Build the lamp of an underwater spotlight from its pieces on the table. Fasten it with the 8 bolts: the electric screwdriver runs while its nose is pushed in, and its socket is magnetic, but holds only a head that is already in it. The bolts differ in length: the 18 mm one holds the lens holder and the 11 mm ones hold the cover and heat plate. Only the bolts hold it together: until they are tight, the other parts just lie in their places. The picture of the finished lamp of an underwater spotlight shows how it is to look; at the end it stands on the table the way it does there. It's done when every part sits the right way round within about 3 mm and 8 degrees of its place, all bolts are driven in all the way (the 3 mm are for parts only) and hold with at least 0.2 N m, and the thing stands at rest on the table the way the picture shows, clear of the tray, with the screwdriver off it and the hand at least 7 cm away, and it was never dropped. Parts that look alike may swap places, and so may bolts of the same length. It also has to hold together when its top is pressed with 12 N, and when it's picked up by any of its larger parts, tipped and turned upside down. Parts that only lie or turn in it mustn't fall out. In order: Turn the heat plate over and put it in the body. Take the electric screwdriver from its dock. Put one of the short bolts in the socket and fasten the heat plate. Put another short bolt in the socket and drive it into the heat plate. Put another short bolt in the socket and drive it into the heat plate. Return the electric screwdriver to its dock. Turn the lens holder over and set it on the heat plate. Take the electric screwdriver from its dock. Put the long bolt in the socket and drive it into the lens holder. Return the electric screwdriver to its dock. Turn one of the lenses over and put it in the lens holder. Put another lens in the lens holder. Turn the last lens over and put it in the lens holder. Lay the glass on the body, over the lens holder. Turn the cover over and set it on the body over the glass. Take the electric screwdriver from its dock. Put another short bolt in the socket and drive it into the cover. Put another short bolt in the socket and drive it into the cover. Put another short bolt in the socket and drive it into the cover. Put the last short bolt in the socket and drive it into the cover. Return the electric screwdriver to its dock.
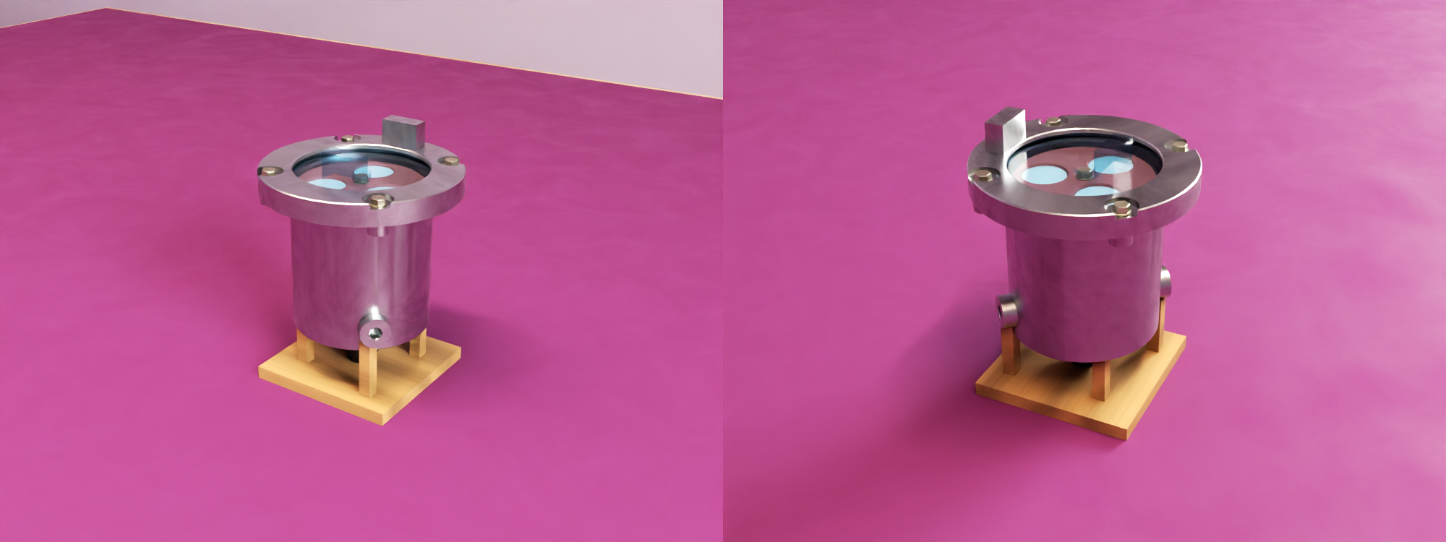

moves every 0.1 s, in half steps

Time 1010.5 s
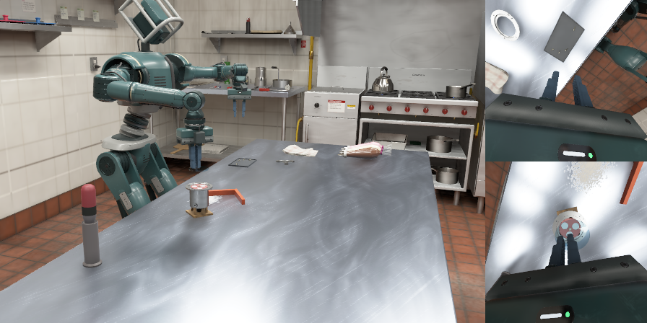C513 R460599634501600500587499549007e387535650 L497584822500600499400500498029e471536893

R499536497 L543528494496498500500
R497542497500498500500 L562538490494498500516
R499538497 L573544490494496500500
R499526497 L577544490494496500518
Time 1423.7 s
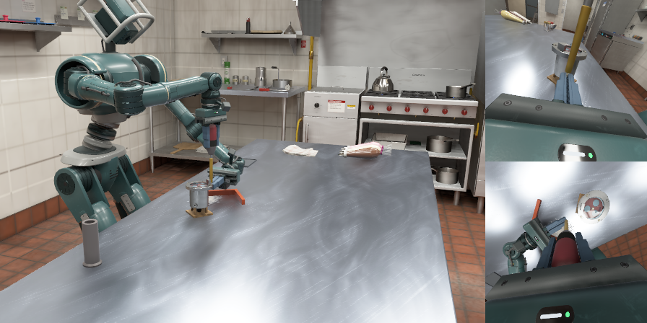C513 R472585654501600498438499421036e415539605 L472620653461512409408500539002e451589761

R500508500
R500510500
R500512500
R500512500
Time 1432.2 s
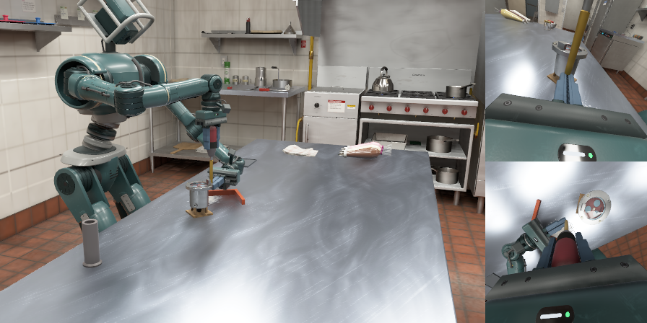C513 R472586654501600498438499421036e415540606 L472620653461512409408500539002e451589761

L500498500498500499512
hold
hold
L499504502
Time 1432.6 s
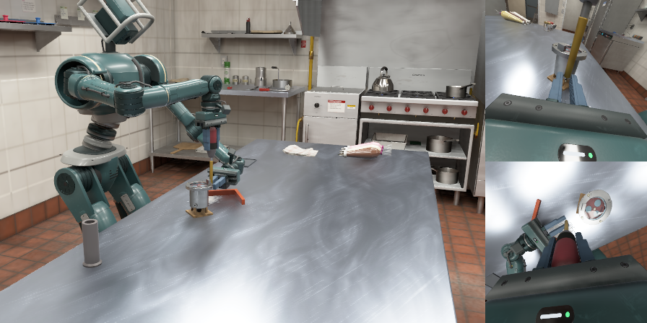C513 R472587654501600498438499421036e415541605 L472619653461511409408500539014e451589761

hold
R500488500
R500470500
R498448495 L498500499502500501506
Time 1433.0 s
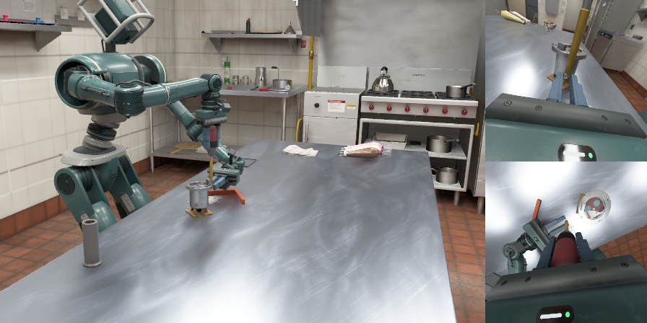C513 R472586654501600498438499421036e415539605 L471620653461511409408500539014e451590761

R490430481 L498500495
R480430458e474458474 L496498490505500498519
R470454430 L491500484508500497500e506494496
R463480410e436488449 L489500478509500495519
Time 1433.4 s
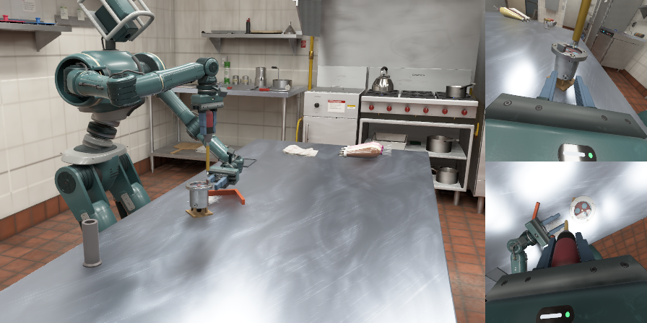C513 R469572645502600498438500421036e410533600 L471619651461515409408500540034e451587759

R461498405500500500500 L489504478510500497500e510504497
R467496411 L492492477509500495519
R472506431498500499500 L489498478510500496500
R482510454 L490494477509500495519
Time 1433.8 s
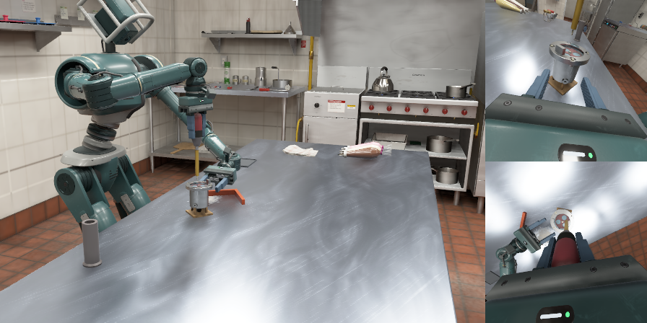C513 R462572629502600498438500421036e397534591 L468620647461521410408500540061e453587758

R492522477 L490498477508500497500
R498522495e493502497 L490500477510500497514
R499512502 L488504471508500497500e505488476
Re500496500 L484506464506500496500
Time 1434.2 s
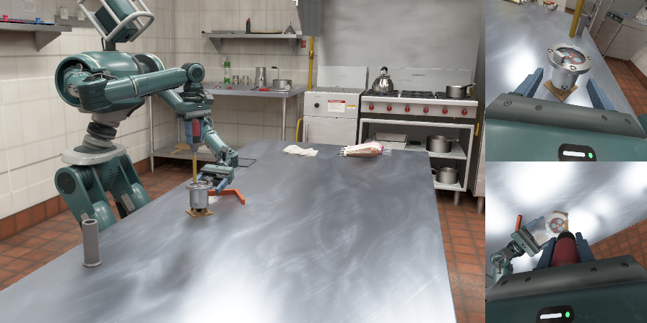C513 R460576625503600497438500421036e394535590 L466619641462529412408500540084e454583754

R500500500 L479516455
L480512453
L481516462
L489508474
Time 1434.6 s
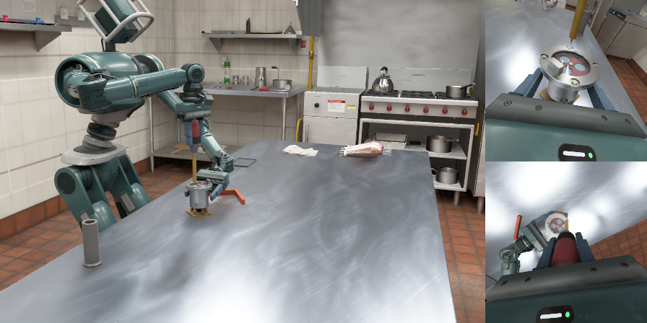C513 R460577625502600497438499421036e394535590 L462622632462530413408500540084e451583744

hold
L499502497
L500500500500500500460
L500500500500500500460
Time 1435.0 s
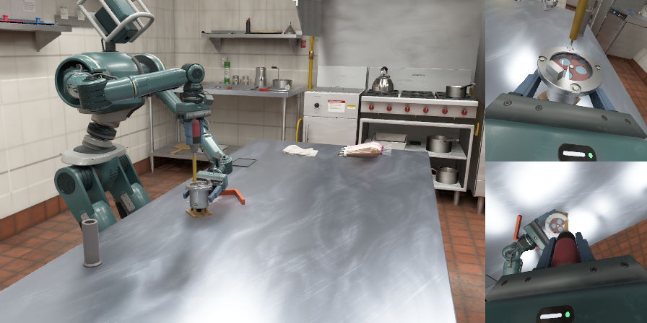C513 R460576625502600497438499421036e394535590 L461623630462530413408500540082e451583743

L500498500500500500460
L500500500500500500460
L500500500500500500460
L500500500500500500490
L500500500500500500490
L500500500500500500490
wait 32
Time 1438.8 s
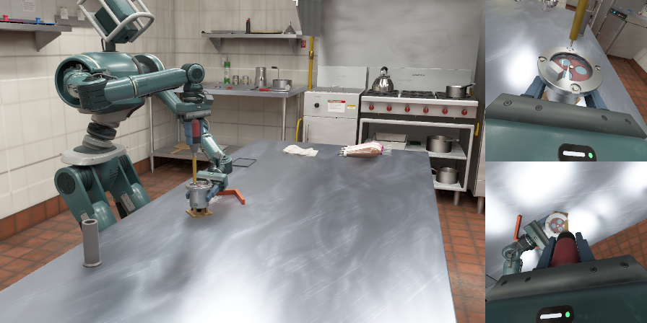C513 R460576625502600497438499421036e394535590 L461623630462530413408500540063e451583743

hold
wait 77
R498500499
R496504499
R499506497
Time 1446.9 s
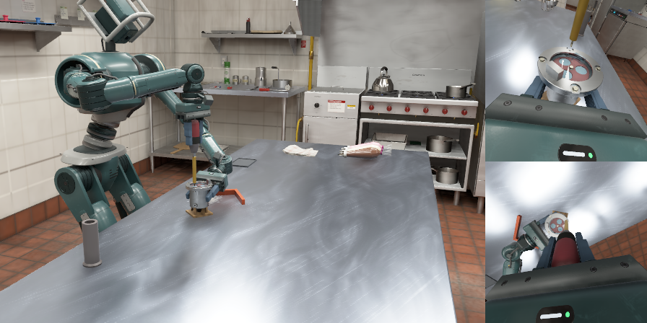C513 R460577625502600497438500421036e394535590 L461623630462530413408500540063e451583743

R501506498
hold
R498502499
hold
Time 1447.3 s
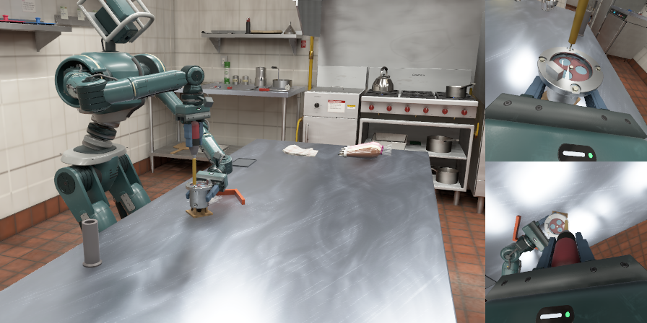C513 R460578624502600497438500421036e393535590 L461623630462530413408500540063e451583743

R498500499
R500500500
R500502500
R499502502
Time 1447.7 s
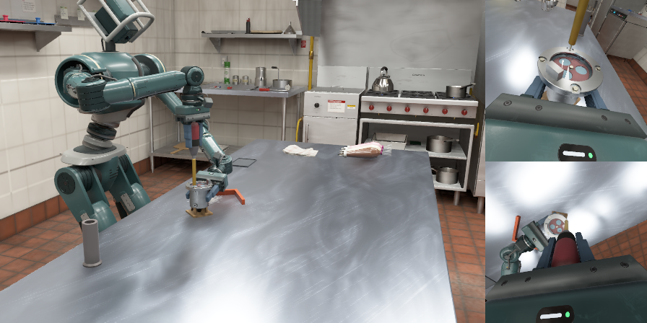C513 R460579624503600497438500421036e393536590 L461623630462530413408500540063e451583743

R500498500
R500498500
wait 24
R502498501
R502500501
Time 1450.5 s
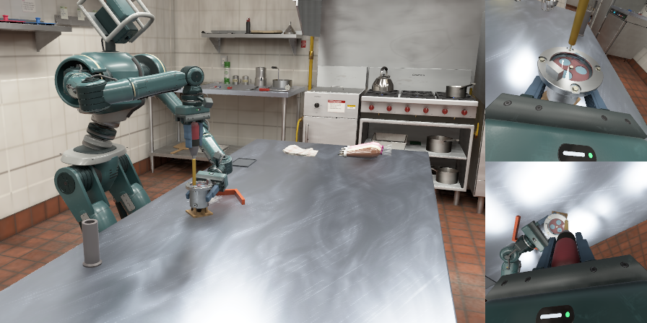C513 R460579624502600497438500421036e393536590 L461623630462530413408500540063e451583743

R499500504
R497500503
R499500497
R501500498
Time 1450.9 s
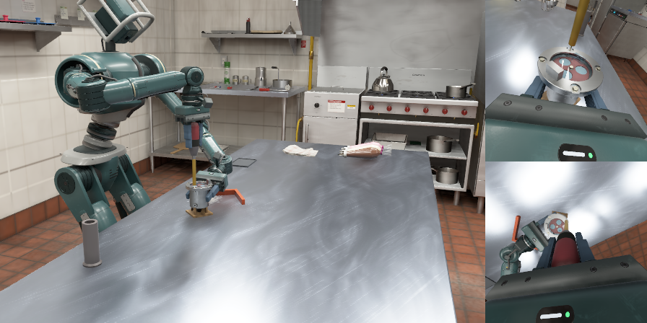C513 R460579624503600497438499421036e393536590 L461623630462530413408500540063e451583743

R501498503
hold
R498496499
hold
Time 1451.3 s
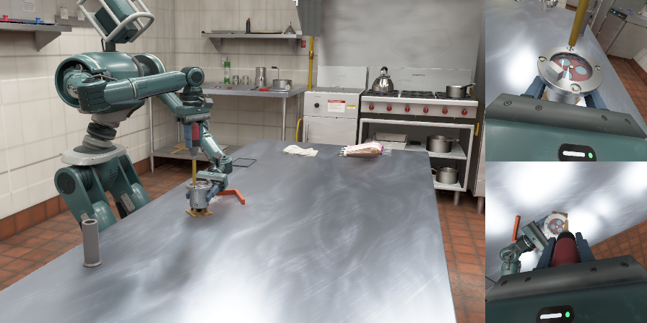C513 R460579625502600497438499421036e393536590 L461623630462530413408500540063e451583743

R502498501
hold
R497498501
R496498499
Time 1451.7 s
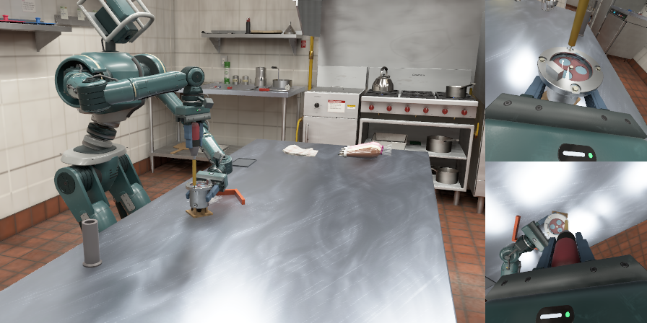C513 R460579625502600497438499421036e394536590 L461623630462530413408500540063e451583743

R498500499
R500502500
R501504503
R499504502
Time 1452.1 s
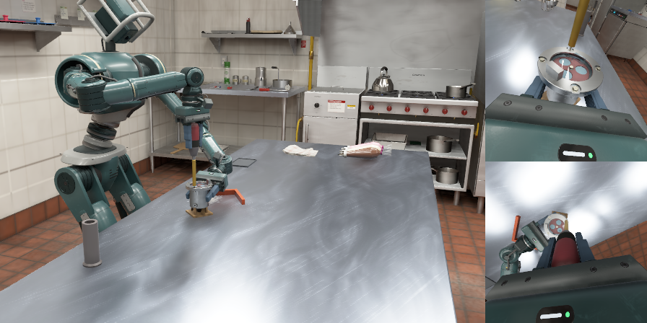C513 R460579625503600497438500421036e393536590 L461623630462530413408500540063e451583743

R499504502
R500504500
hold
R500502500
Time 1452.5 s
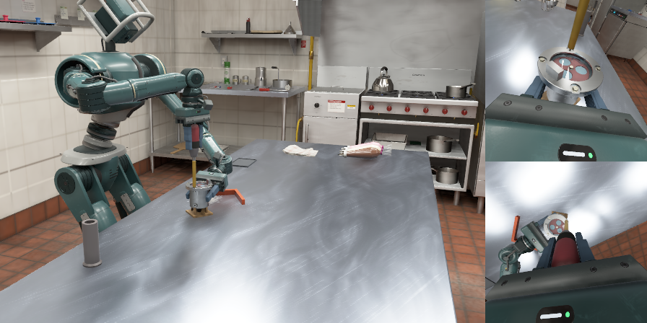C513 R460580625503600497438499421036e393536590 L461623630462530413408500540063e451583743

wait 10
R500504500
R500508500
hold
R500508500
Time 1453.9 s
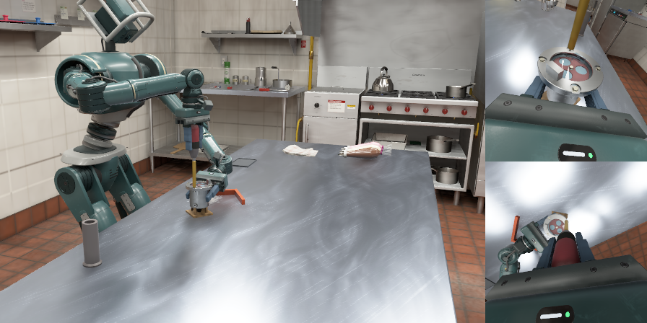C513 R460581625503600497438499421036e393537590 L461623630462530413408500540063e451583742

R500510500
hold
R500510500
hold
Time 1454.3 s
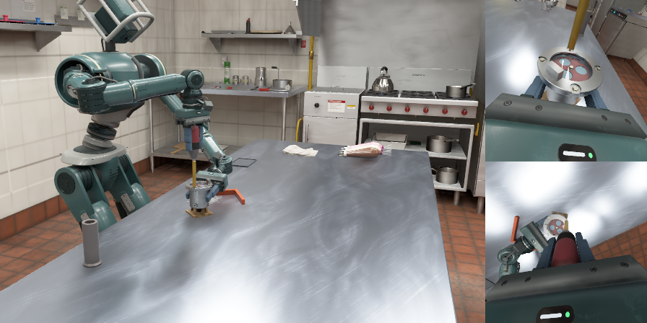C513 R460581625503600497438499421036e393537590 L461623630462530413408500540063e451583742

R500510500
hold
R500510500
hold
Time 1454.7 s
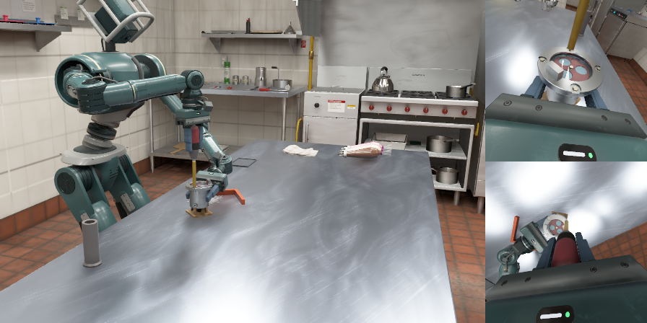C513 R460581625503600497438499421036e393537590 L461623630462530413408500540063e451583742

R500510500
R500512500
hold
hold
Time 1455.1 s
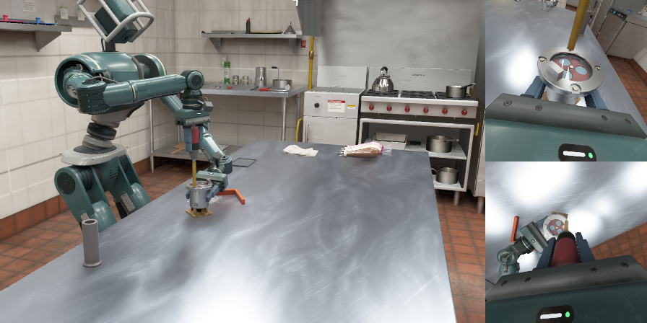C513 R460582625503600497438499421036e393537590 L461623630462530413408500540063e451583742

hold
hold
hold
hold
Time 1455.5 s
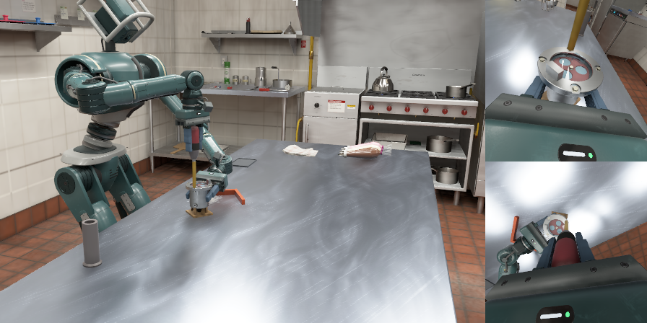C513 R460582625503600497438499421036e393537590 L461623630462530413408500540063e451583742

hold
R500512500
hold
hold
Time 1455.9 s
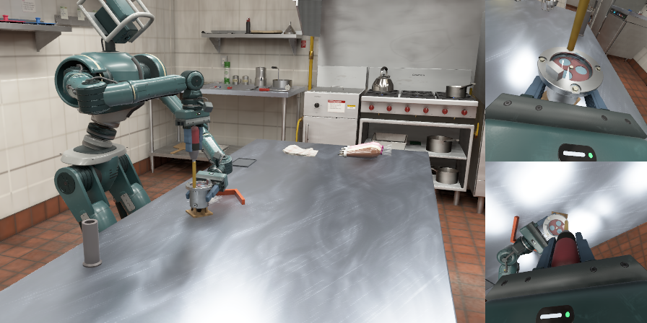C513 R460582625503600497438499421036e393537590 L461623630462530412408500540063e451583742

hold
hold
hold
hold
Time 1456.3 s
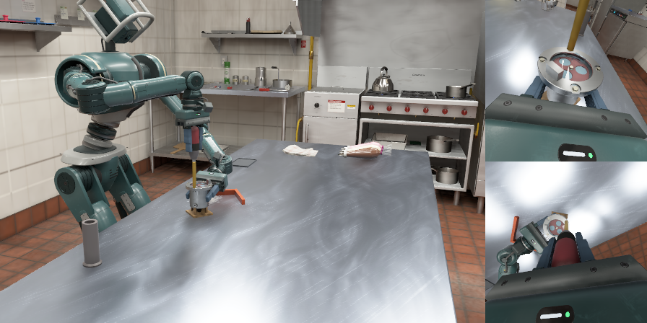C513 R460582625503600497438499421036e393537590 L461623630462530412408500540063e451583743

R500512500
hold
hold
hold
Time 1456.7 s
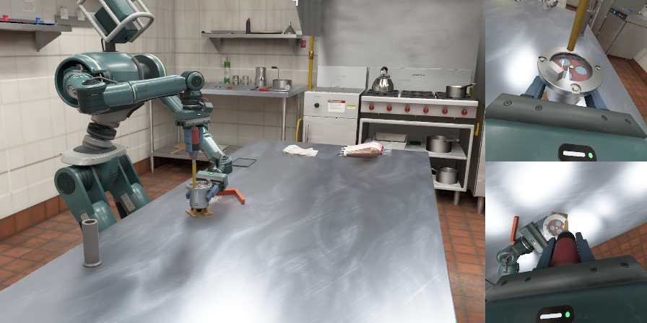C513 R460582625503600497438499421036e393537590 L461623630462530412408500540063e451583743

hold
hold
R500512500
hold
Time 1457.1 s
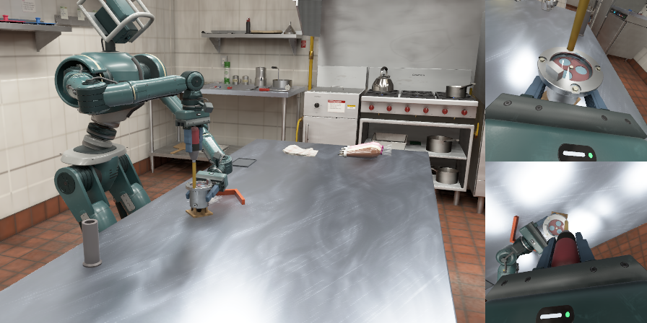C513 R460582625503600497439499421036e393537590 L461623630462530412408500540063e451583743

hold
hold
hold
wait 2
Re501548507
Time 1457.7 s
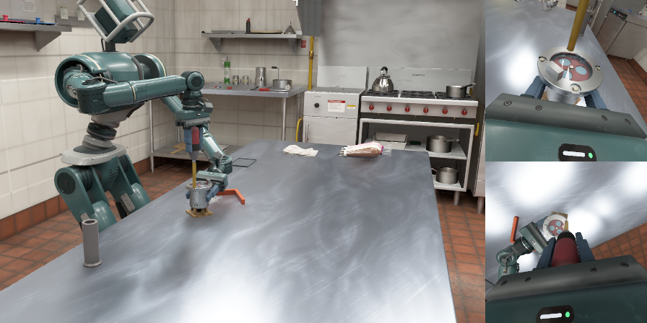C513 R460582625503600497438499421036e393537590 L461623630462530412408500540063e451583743

hold
hold
R500512500502500501500
hold
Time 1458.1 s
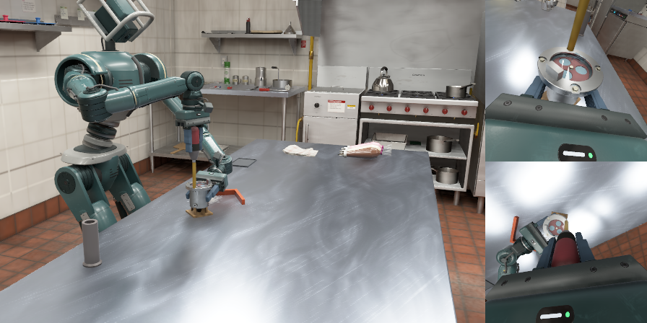C513 R460582625502600497438499421036e394543591 L461623630462530412408500540063e450583742

hold
R500508500
R500502500 L500502500
R500496500
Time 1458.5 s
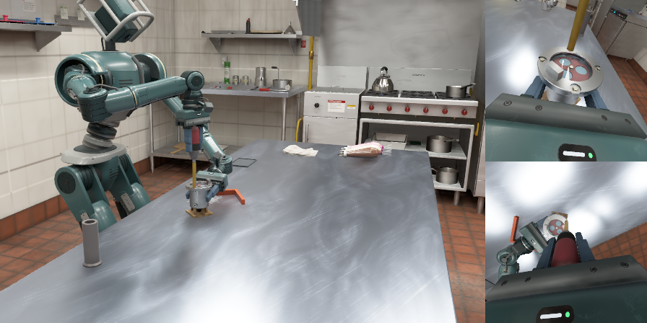C513 R460582625502600497438499421036e394543591 L461623630462530412408500540063e450583742

R500492500 L500504500
R500492500 L500506500
R500490500
R499486502
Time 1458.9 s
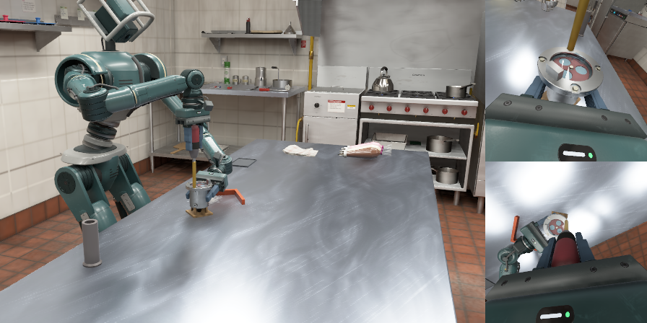C513 R460580625502600497438499421036e394542591 L461623630462530412408500540063e450583742

R499486502
R500490500
hold
hold
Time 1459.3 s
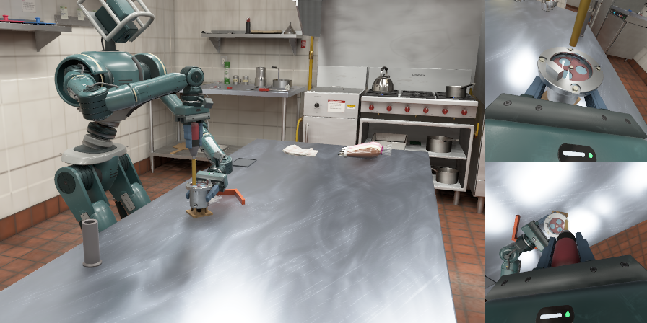C513 R460579625502600498438499421036e394541591 L461623630462530412408500540063e450583742

hold
hold
hold
hold
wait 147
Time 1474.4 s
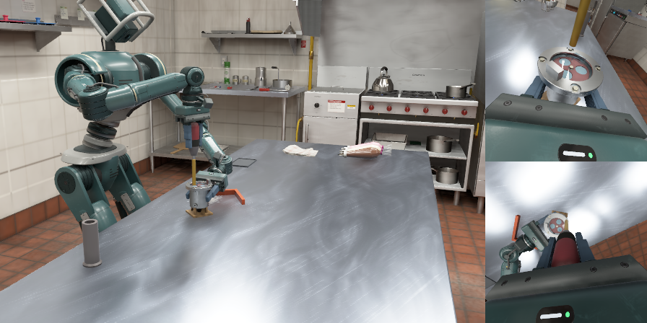C513 R460579625502600497438499421036e394541591 L461623630462530412408500540063e450583742

hold
hold
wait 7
R501492498 L500506500500500500521
R500476496
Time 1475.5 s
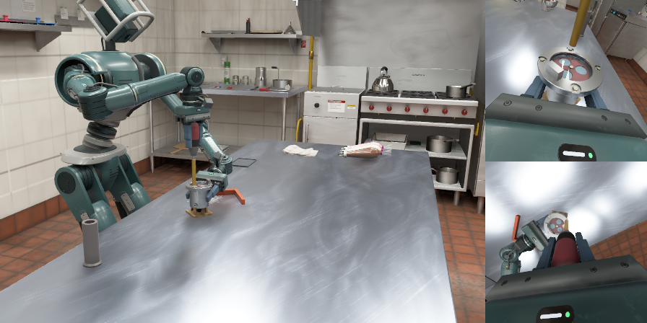C513 R460579625502600497438499421036e394541591 L461623630462530412408500540063e450583742

R491468484e488470491
R473474461500504500500
R457484435500510500500 L501496507
R447490416500512500500 L507492520
